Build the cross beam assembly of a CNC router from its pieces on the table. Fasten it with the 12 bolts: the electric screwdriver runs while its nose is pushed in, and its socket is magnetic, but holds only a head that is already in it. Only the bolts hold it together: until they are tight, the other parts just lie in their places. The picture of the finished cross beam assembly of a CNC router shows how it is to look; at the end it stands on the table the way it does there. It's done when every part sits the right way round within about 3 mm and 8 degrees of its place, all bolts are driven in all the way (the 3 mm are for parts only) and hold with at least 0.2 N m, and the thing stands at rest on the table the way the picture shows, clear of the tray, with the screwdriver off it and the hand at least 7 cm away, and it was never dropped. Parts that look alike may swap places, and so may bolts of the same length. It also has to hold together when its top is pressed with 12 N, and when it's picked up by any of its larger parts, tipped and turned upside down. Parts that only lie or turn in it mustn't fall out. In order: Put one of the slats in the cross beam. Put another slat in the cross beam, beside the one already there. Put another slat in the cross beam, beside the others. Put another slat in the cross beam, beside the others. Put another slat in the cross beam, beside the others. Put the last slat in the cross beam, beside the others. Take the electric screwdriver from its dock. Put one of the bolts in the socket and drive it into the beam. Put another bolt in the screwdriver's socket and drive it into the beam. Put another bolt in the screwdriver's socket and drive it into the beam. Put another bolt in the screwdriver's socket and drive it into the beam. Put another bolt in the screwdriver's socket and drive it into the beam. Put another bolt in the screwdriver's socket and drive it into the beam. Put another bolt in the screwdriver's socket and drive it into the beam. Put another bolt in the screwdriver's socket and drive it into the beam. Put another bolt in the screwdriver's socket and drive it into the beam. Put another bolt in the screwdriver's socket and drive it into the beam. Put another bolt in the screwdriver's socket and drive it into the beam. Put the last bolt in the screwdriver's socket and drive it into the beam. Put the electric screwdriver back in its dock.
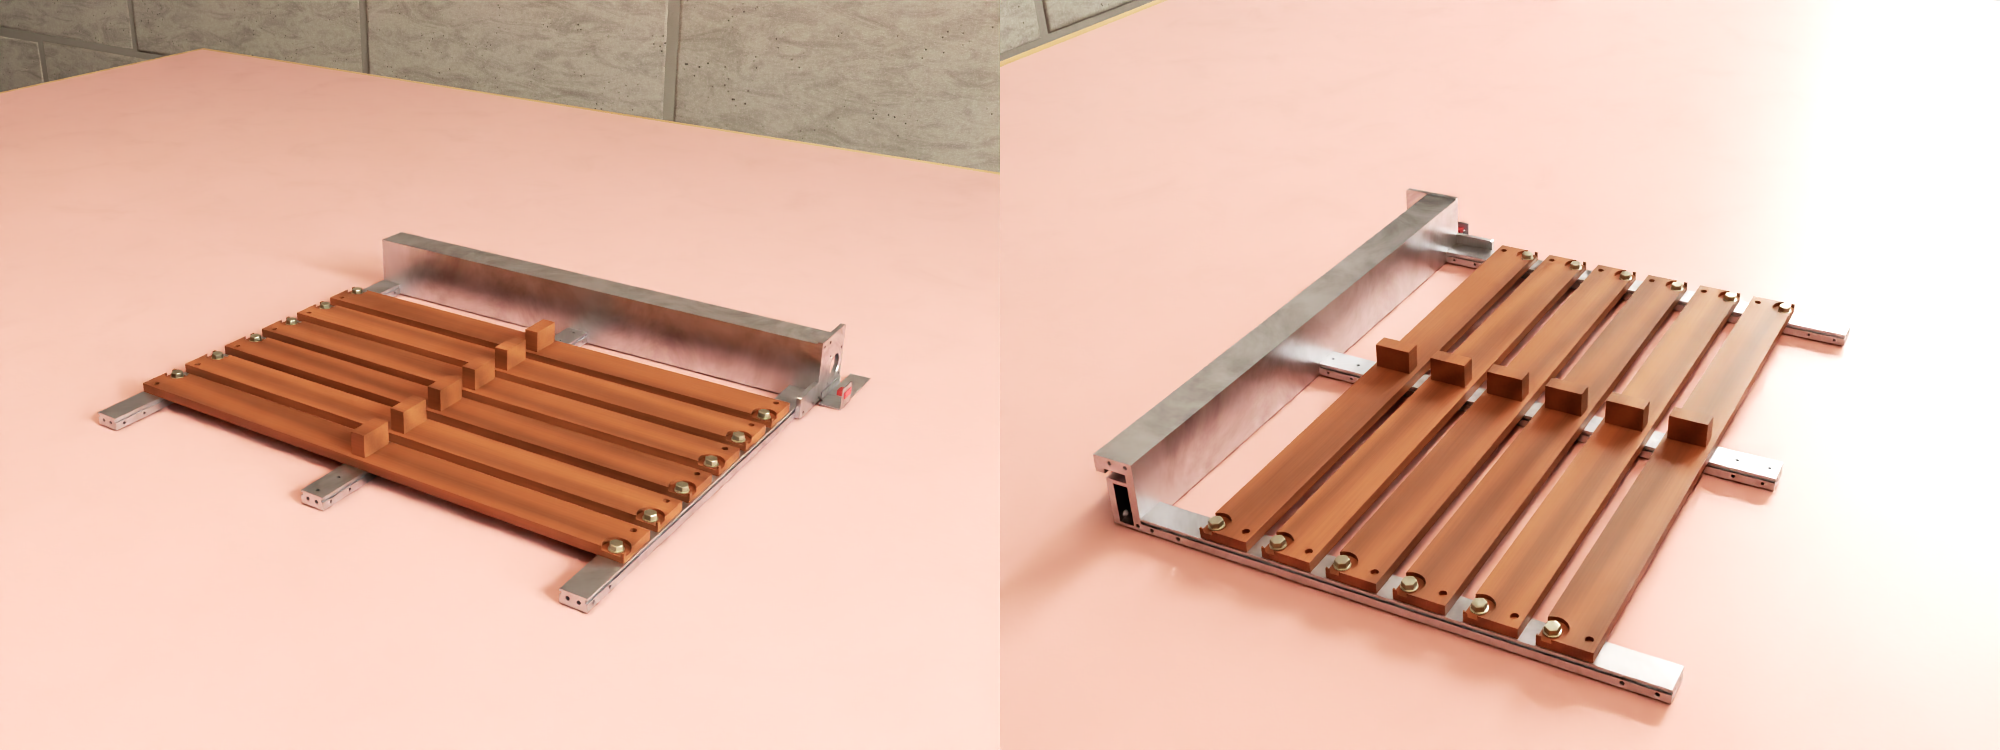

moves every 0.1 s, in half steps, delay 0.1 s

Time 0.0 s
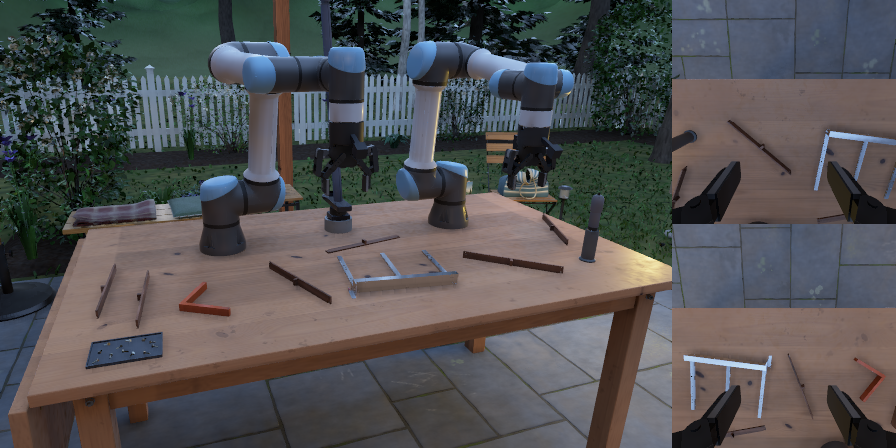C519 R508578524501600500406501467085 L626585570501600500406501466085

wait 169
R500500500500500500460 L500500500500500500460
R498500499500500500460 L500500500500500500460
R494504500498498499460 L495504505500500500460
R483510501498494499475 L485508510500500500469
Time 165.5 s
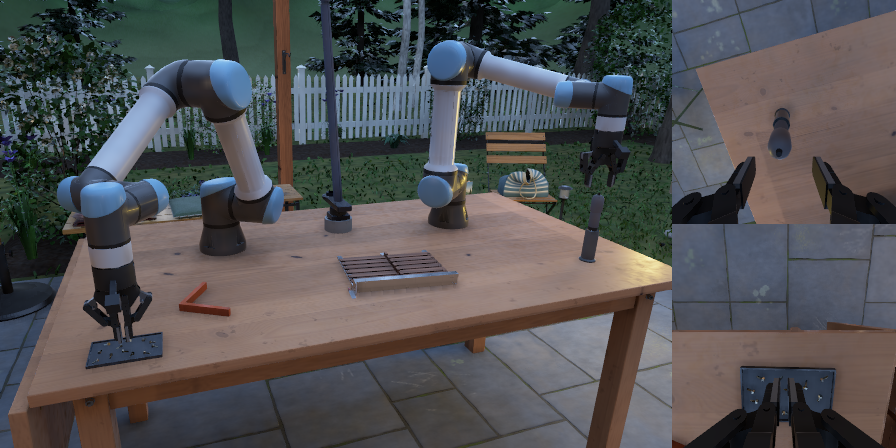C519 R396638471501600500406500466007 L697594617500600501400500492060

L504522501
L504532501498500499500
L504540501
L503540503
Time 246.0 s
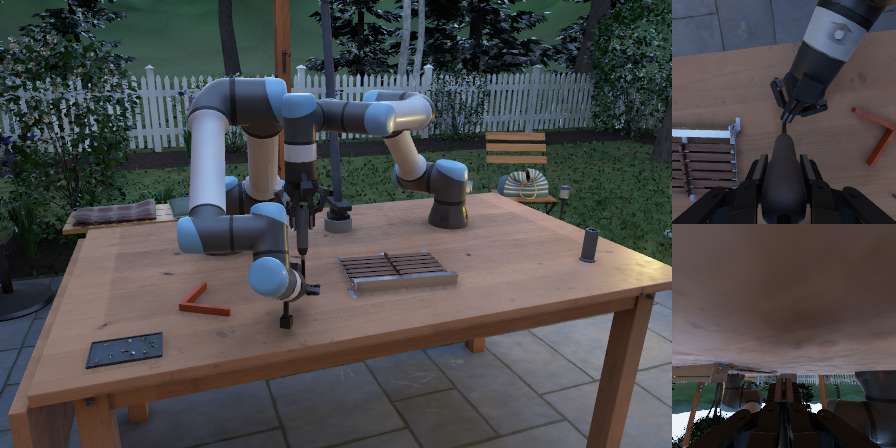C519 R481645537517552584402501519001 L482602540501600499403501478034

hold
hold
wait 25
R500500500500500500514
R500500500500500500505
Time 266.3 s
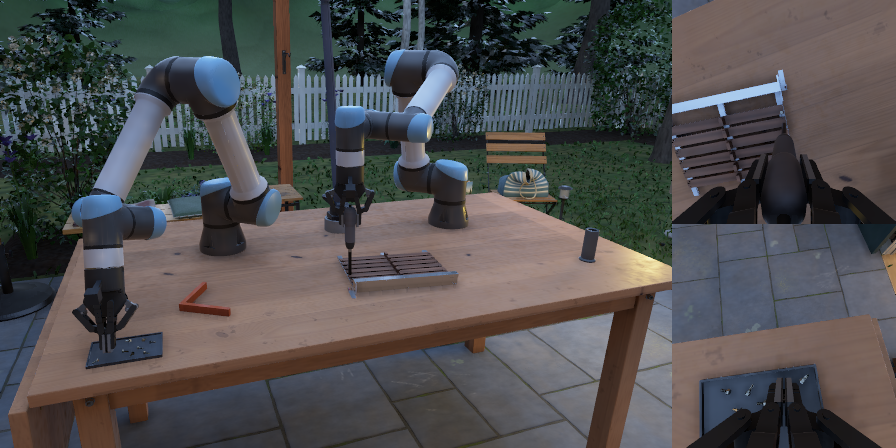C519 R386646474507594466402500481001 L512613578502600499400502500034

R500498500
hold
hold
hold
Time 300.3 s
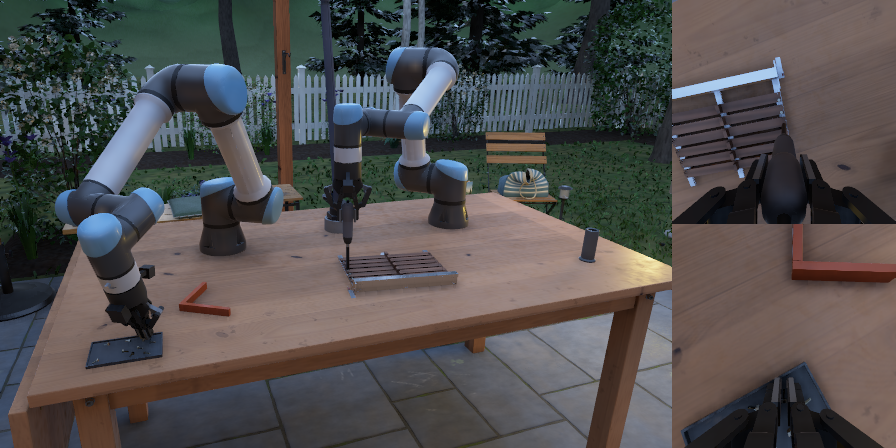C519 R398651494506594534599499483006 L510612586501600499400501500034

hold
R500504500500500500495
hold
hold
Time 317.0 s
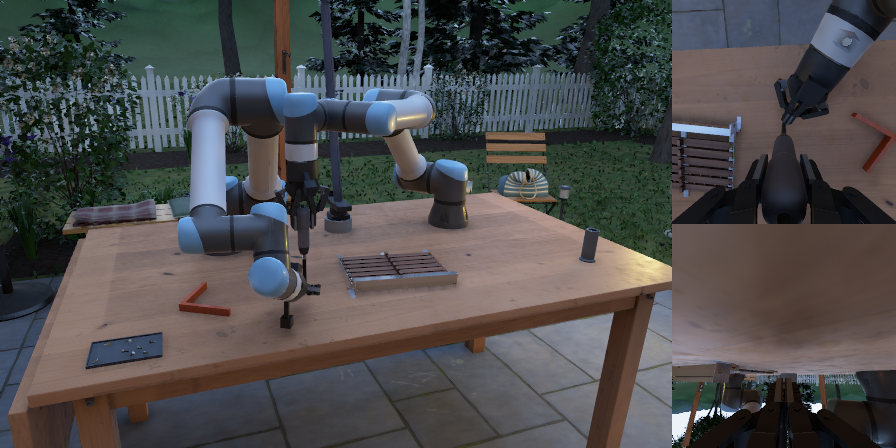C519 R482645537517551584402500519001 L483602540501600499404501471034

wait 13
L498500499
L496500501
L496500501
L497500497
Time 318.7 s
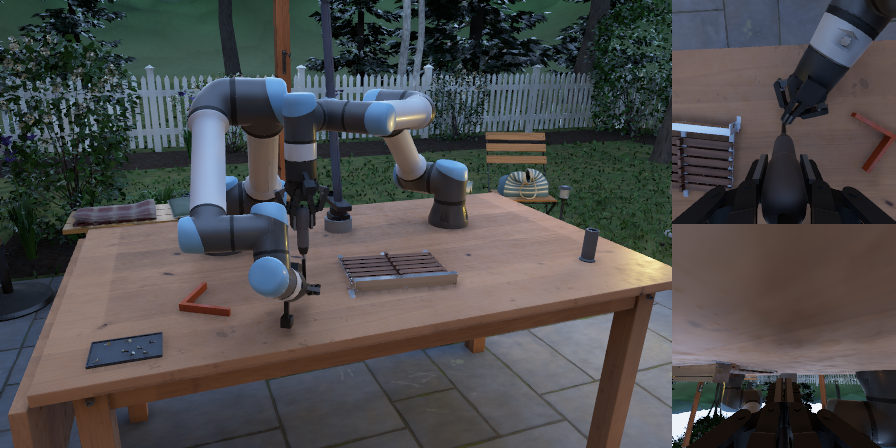C519 R482645537517551584402500519001 L482602541501600499404501471034

L501500496
L504500499
L504498501
L501496504
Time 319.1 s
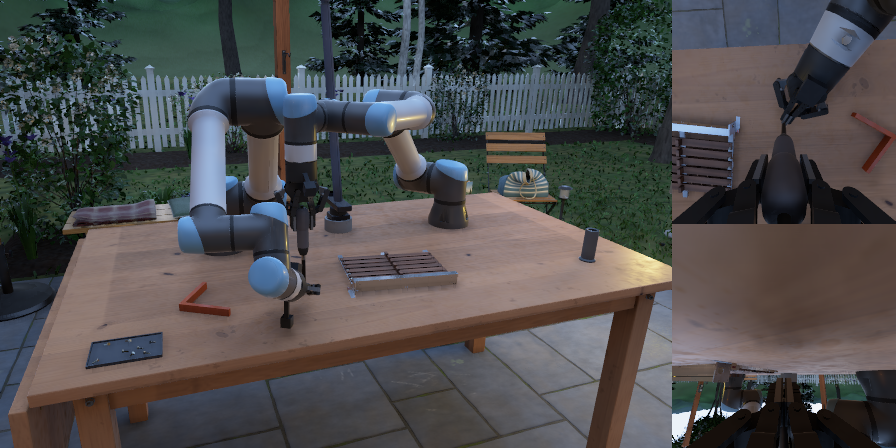C519 R482645537517551584402501519001 L482602540501600499404500471034

hold
L498496501
L497498497
L499498498
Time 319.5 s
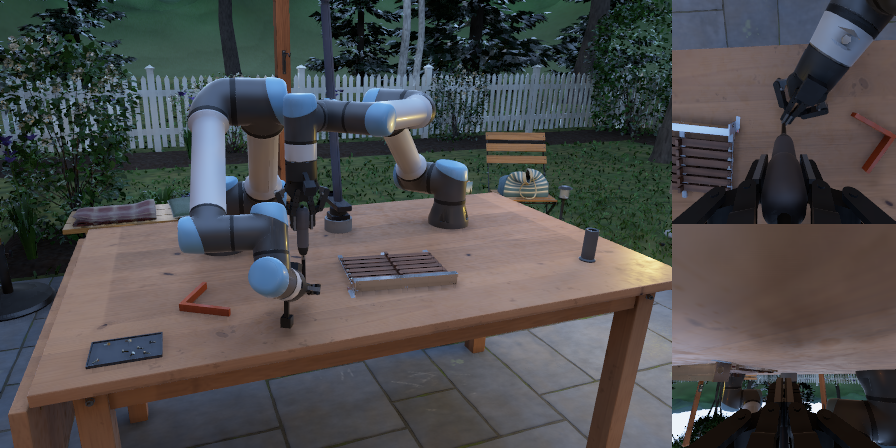C519 R482645537517551584402500519001 L482602541501600498404501470034

L501498498500490500500
L502496501500472500500
hold
L502498501500510500500
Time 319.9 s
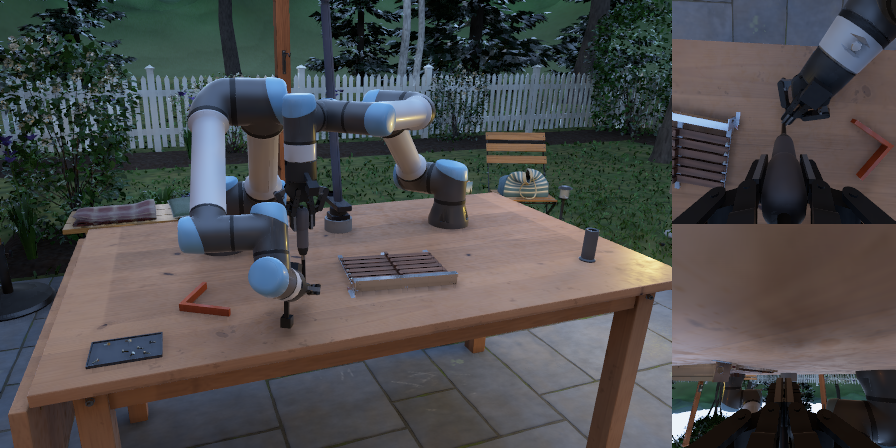C519 R482645537517551584402501519001 L482602540501600499409501459034

L500498500500538500500
L500498500500546500500
L500498500500528500500
L500498500500496500500
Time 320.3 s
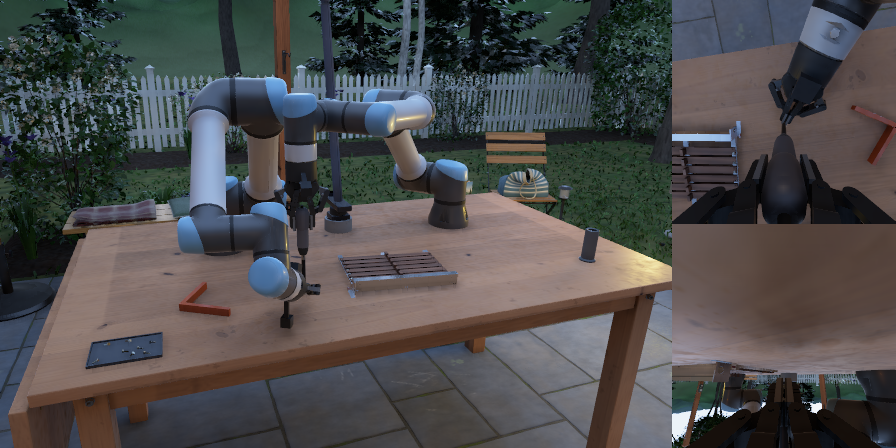C519 R482645537517551584402500519001 L482602540501600499401501483034

L500498500501478498500
L499498502501474498500
L499500502500482500500
L499498502500496500500
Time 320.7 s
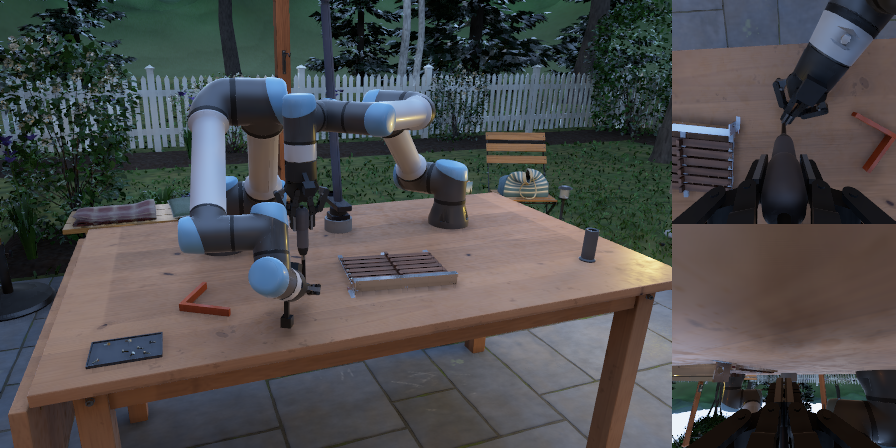C519 R482645537517551584402500519001 L482602540501600499405501469034

L500498500500504500500
L500498500500504500500
hold
hold
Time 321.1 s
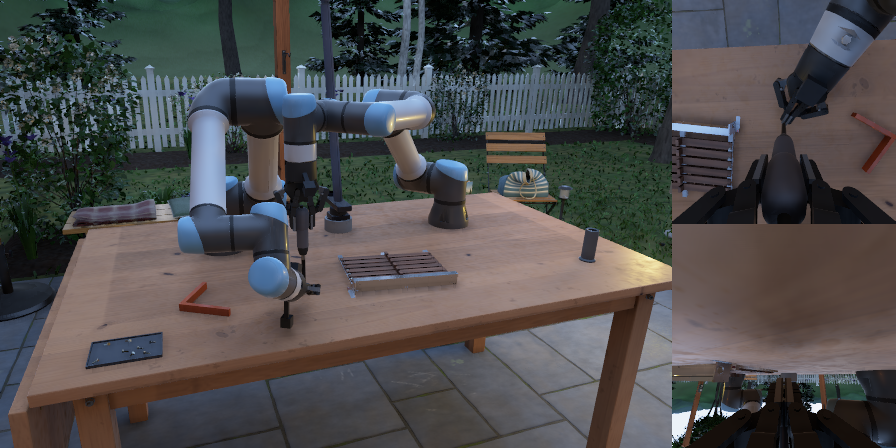C519 R482645537517551584402501519001 L482602540501600499404501471034

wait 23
R500500500500500500514
R500500500500500500505
hold
hold
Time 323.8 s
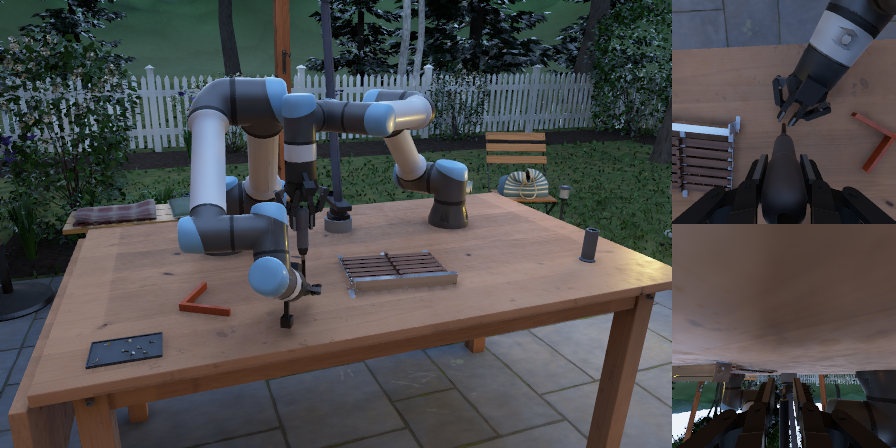C519 R482645537517551584402501519019 L482602540501600499404501471034

hold
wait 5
L502494501
L501488502
R499500498 L503482505
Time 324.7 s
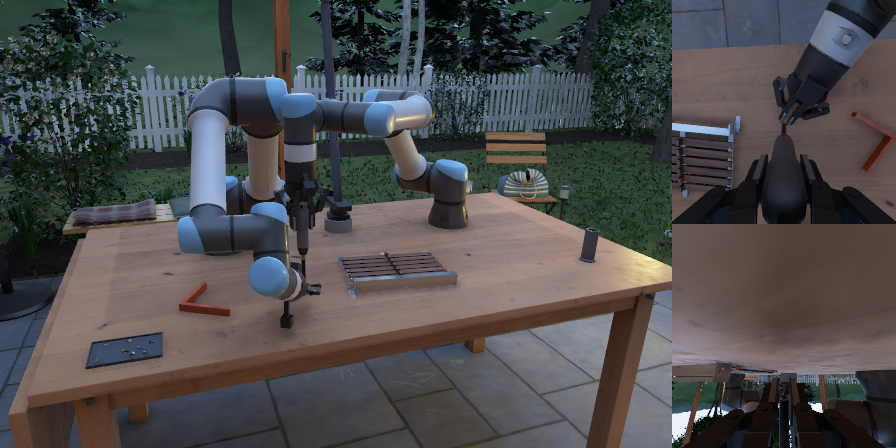C519 R482645537517551584402501519011 L482602541501600499404501471034

R496500491 L504478514500502500500
R491500481498500501500 L513478529500506500500
R482498468493500502500 L524484548500508500500
R467498457485502502500 L533492568500510500500
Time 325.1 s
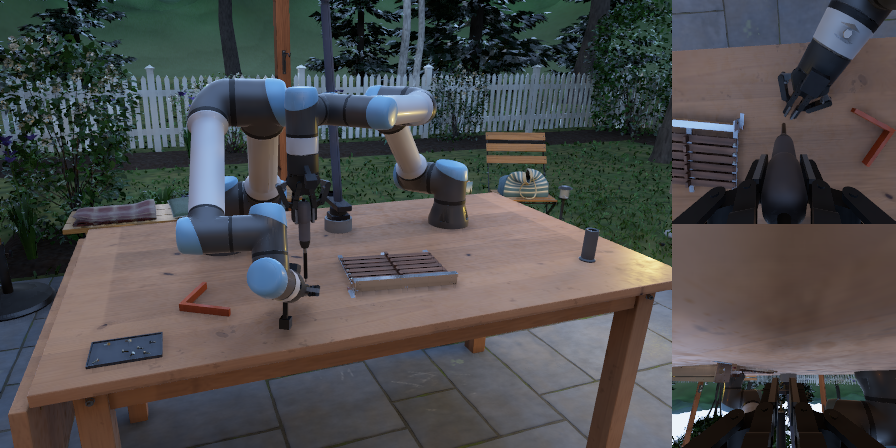C519 R481645535516552584402500519011 L484598544501600499404501473034

R449498446476502504500 L538498584500514500500
R430494438469502506500 L544504594500514500500
R418494439463502506500 L548506595501514498500
R411496439459504507500 L548508593501516498500
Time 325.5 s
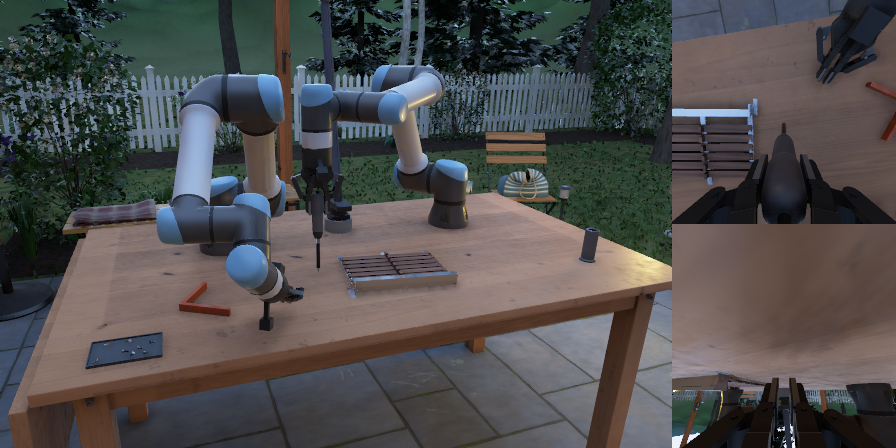C519 R470644524516565574402501520011 L492598561501600498402500482034

R407496438458504509500 L547506590501516498500
R406494438456502508500 L544508587502514501500
R407494438456502508500 L541512581502514501500
R409496441456502508497 L536518569501512498500
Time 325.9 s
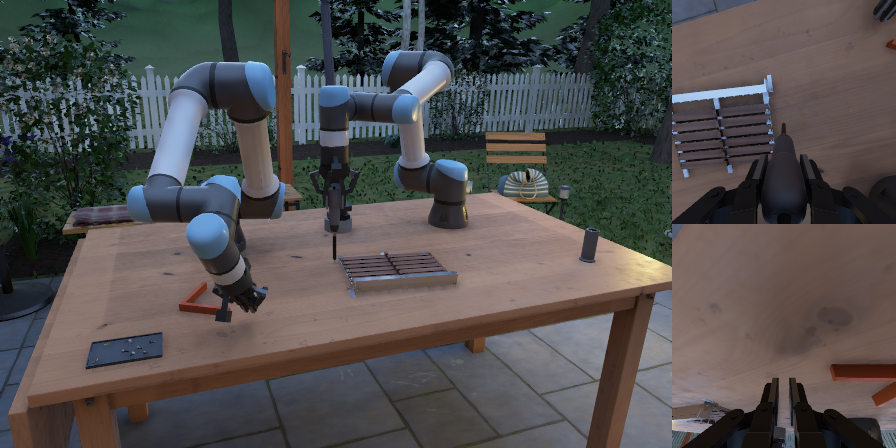C519 R450643510514585551403503522011 L502601581500600498400500493034

R409496441455502510500 L527522551501508498500
R411496441455504510500 L516522532
R411496441455504510500 L508518515502502499500
R410498443455502510500 L505512505
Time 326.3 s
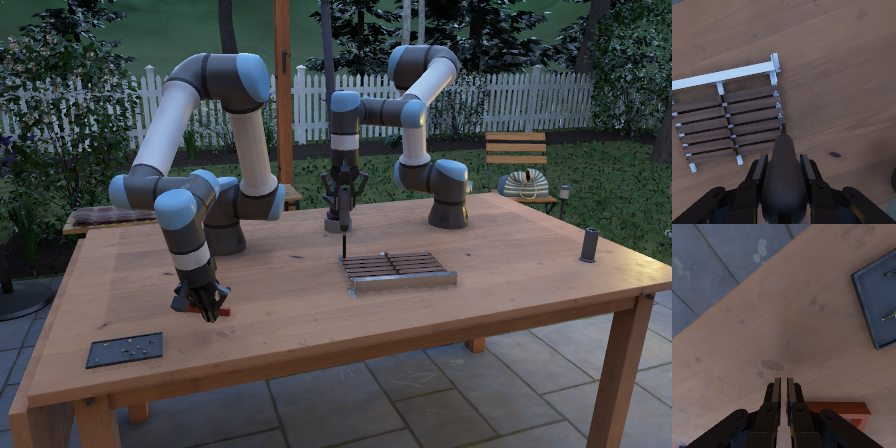C519 R431642497510597522403504524006 L508605592501600498400501499034

R412498446455502510500
R409500447455502510500 L500500500
R412502450458502509500
R420504452462502510500
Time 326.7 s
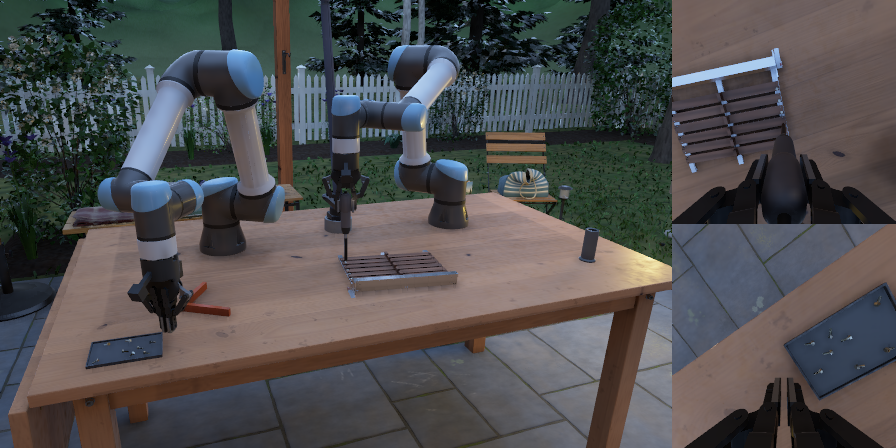C519 R411642485503600491403505524006 L509607593501600499400501500034

R436508461469502508500
R456512473477500506500
R473512484486500504500
R486510492491500502500
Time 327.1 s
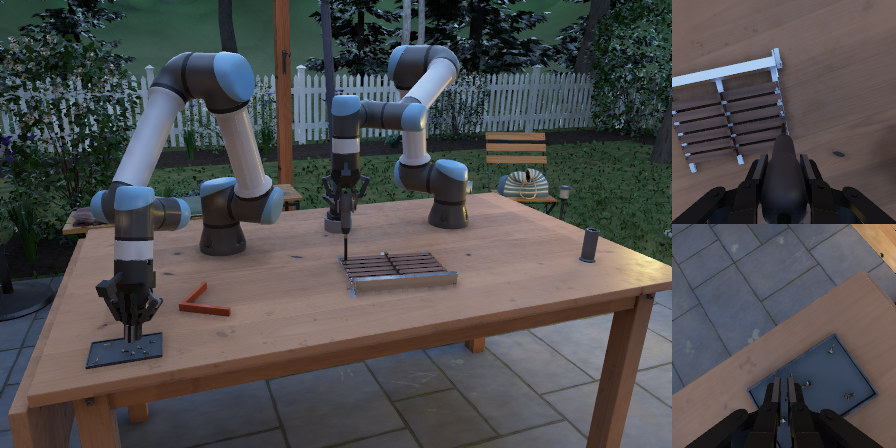C519 R397643477498595469403506524006 L509607593501600499400501500034

R495506496
hold
hold
hold
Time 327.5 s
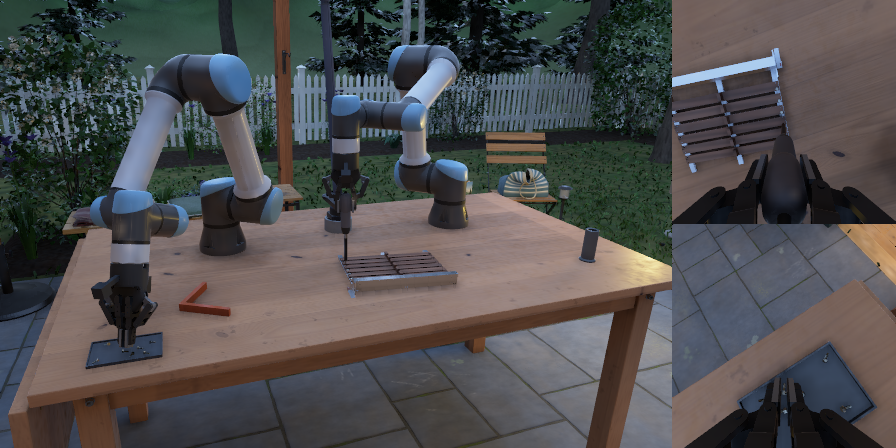C519 R395644476497594465403506524006 L509607593501600499400501500034

hold
hold
hold
hold
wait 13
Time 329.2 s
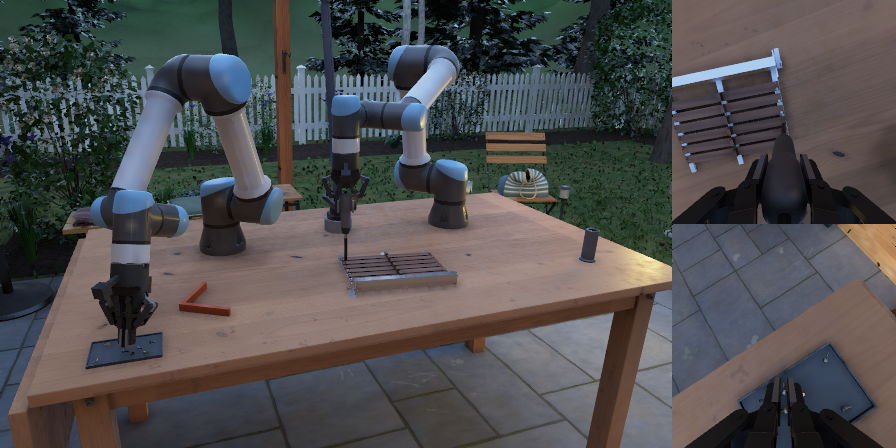C519 R395645476497594465403506524006 L509607593501600499400501500034

hold
L499502502
L499506502
L499508502
L499508502
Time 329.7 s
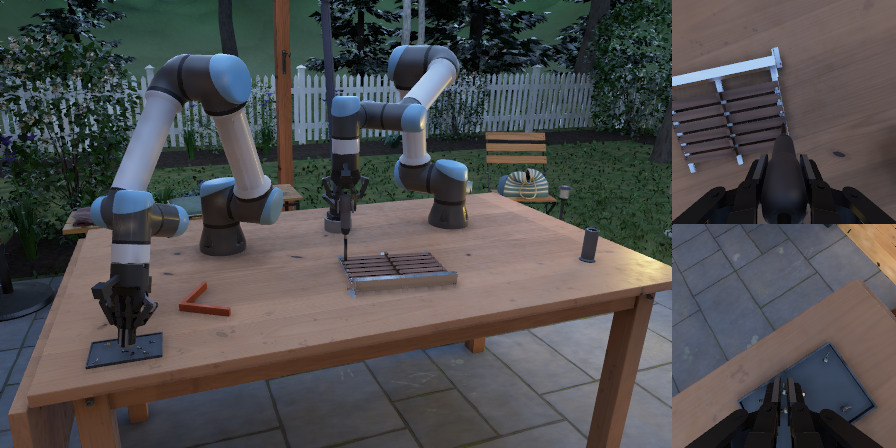C519 R395645476497594465403506524006 L509608593501600498400501500034

hold
L500502500
L500502500
hold
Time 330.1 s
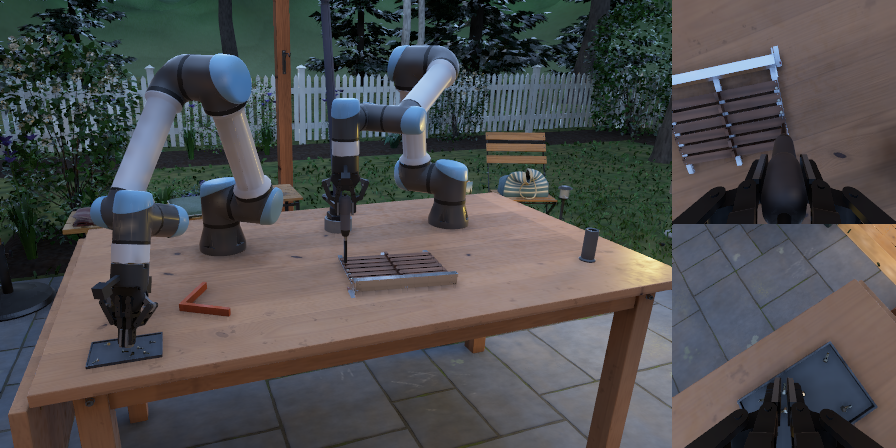C519 R395645476497594465403506524006 L508609593501600498400501500034

L500502500
hold
L502502501
L504502501
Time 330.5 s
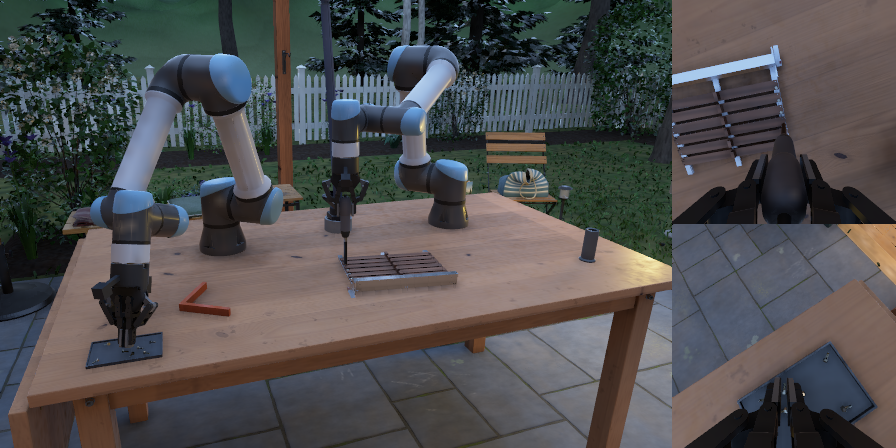C519 R395645476497594465403506524006 L508610593501600499400501500034

hold
L500500500
hold
L500502500
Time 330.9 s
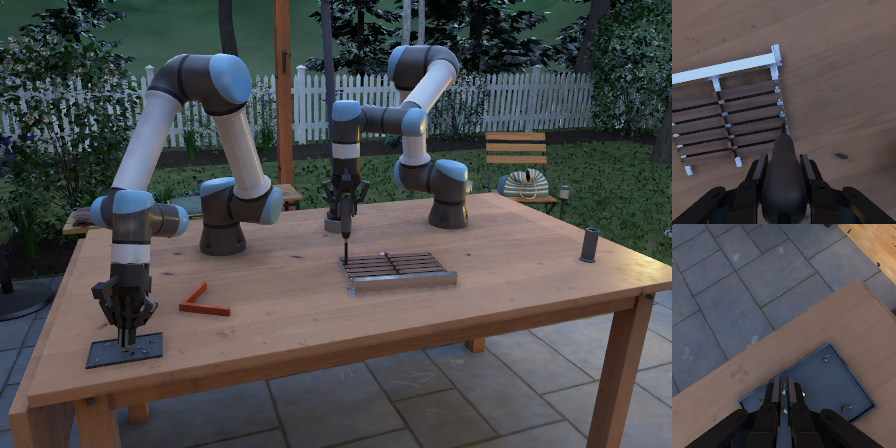C519 R395645476497594465403506524006 L509611594501600499400501500034

hold
L500498500
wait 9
L499500502
L498502501
hold
L496502499
L499500498
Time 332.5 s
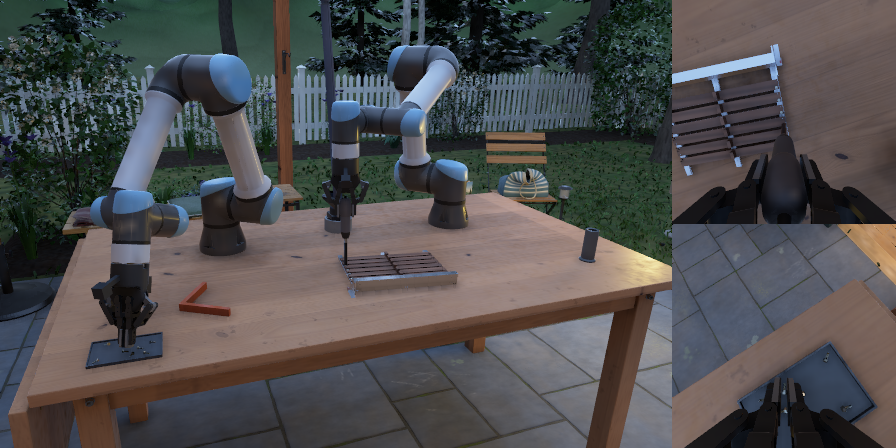C519 R395645476497594465403506524006 L509611594501600498400501500034

hold
L503500497
L502500499
L504500501498500501500
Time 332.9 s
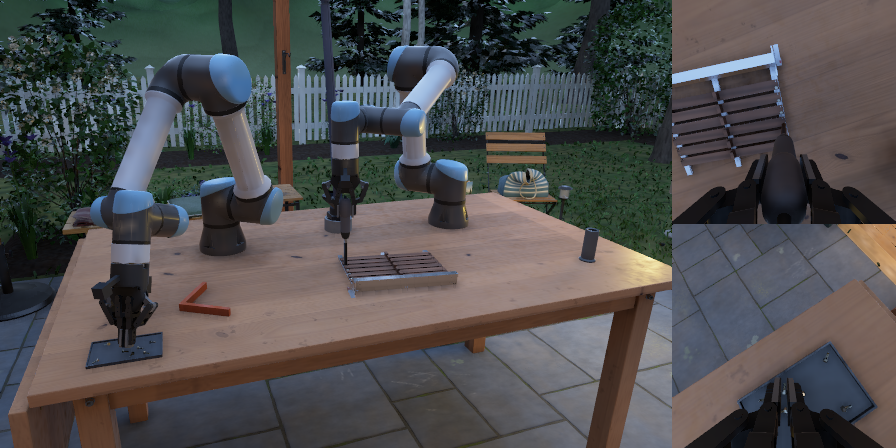C519 R395645476497594465403506524006 L509611593501600499400501500034

L501500502
L499500502
L498500501
hold
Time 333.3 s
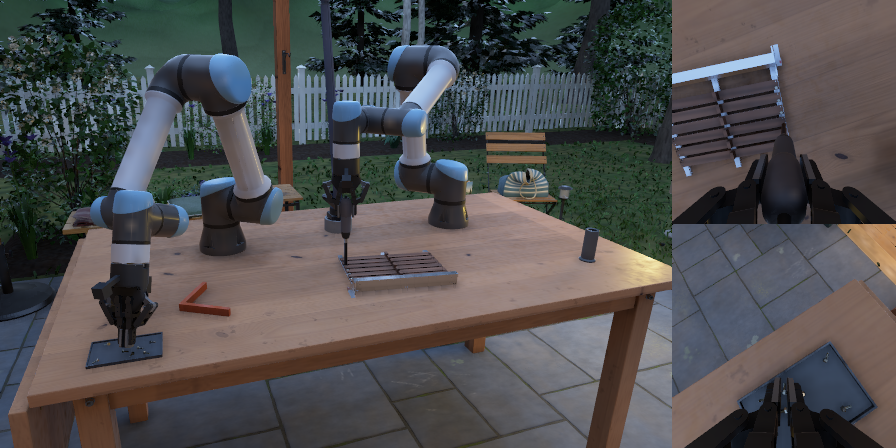C519 R395645476497594465403506524006 L509611594501600498400501500034

L498500499
L499500498
hold
hold
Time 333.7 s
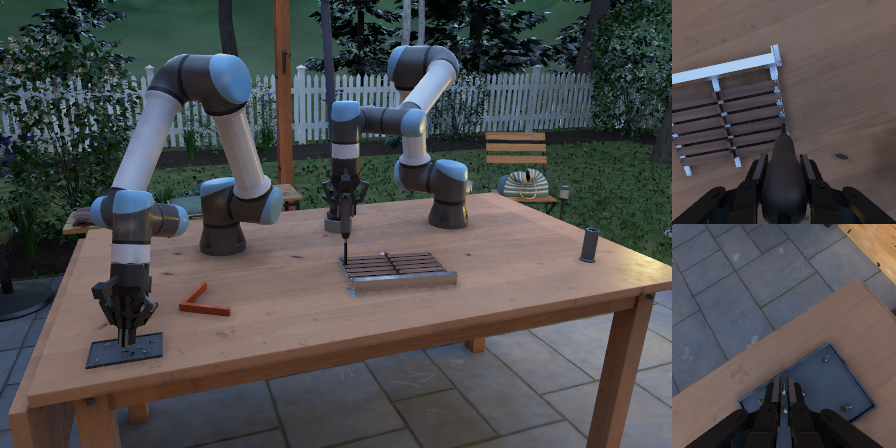C519 R395645476497594465403506524006 L509611594501600498400501500034

L500500500
hold
hold
hold
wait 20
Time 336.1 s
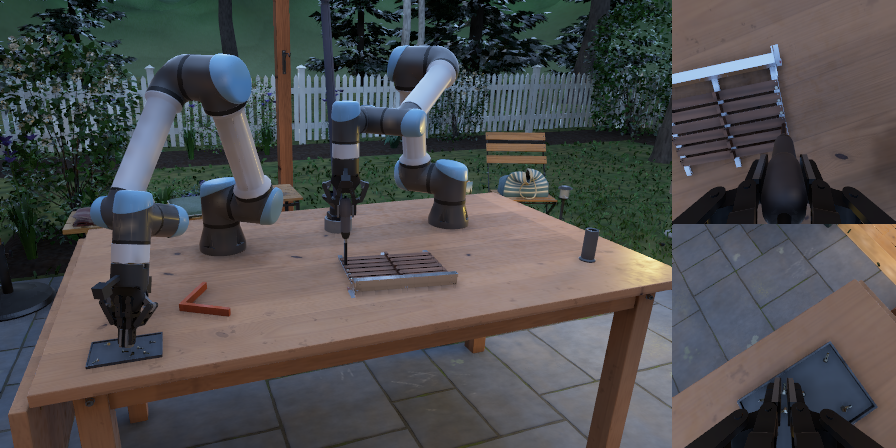C519 R395645476497594465403506524006 L509611594501600498400501500034

hold
hold
hold
hold
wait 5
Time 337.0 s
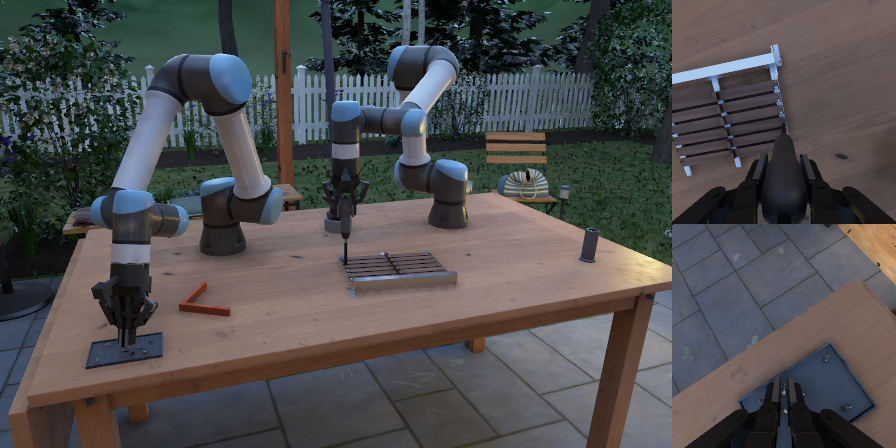C519 R395645476497594465403506524006 L509611594501600498400501500034

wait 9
L500502500
R500504500500502500500 L500504500
R500510500500504500500 L498506499
R502518501500504500500 L498508499
R502522501500504500500 L500510500
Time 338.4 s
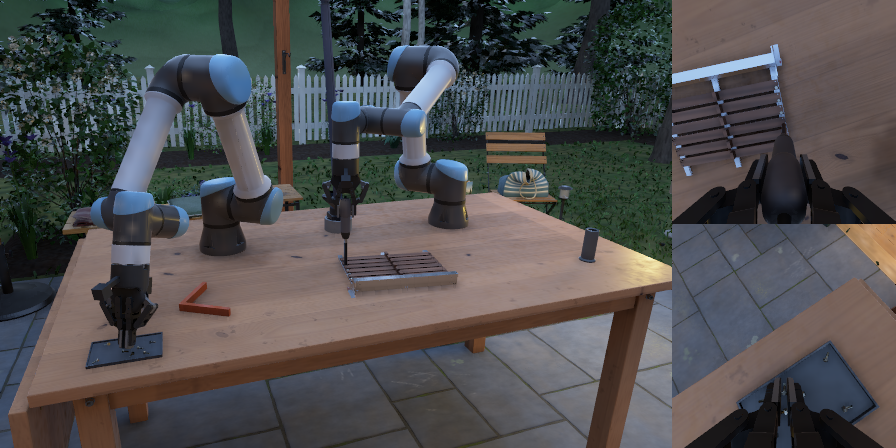C519 R395645476497594465403506525006 L509611594501600498400501500034

R500522500500504500500 L500510500
R501516498
R501512498 L500508500
hold
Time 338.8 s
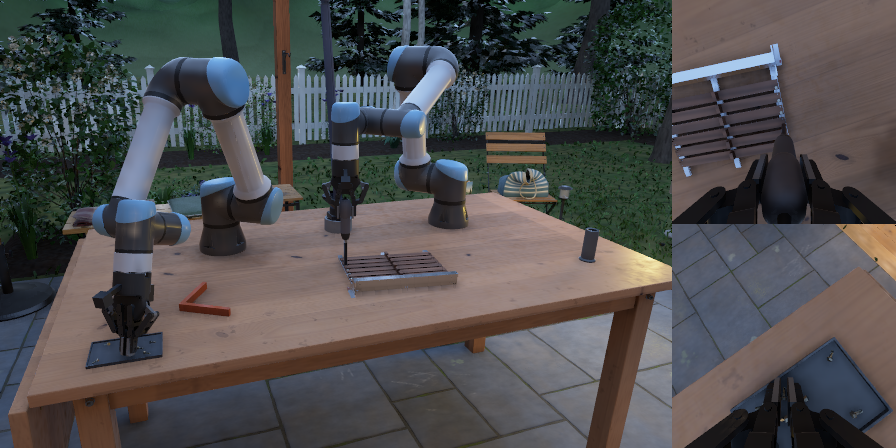C519 R396650476496594465404506527006 L509612594501600499400501500034

R500502500
R500502500 L500508500
R500504500
hold
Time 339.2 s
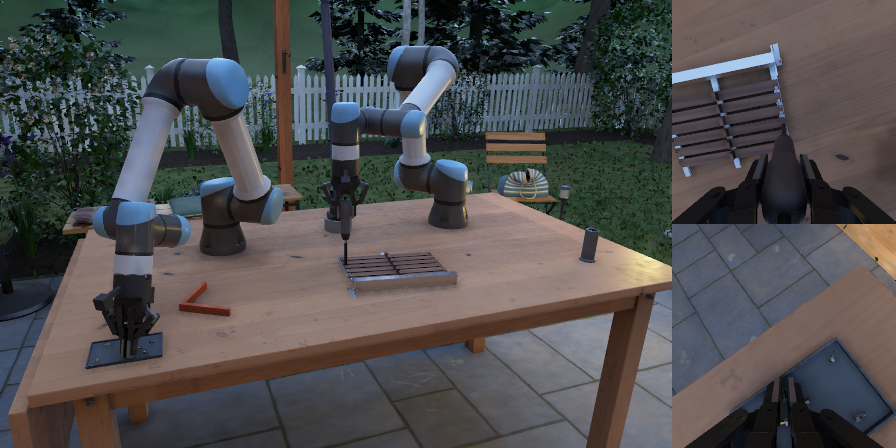C519 R396651476496594465404506527006 L509612594501600498400501500034

R500504500500500500494 L500508500
L500510500
hold
hold
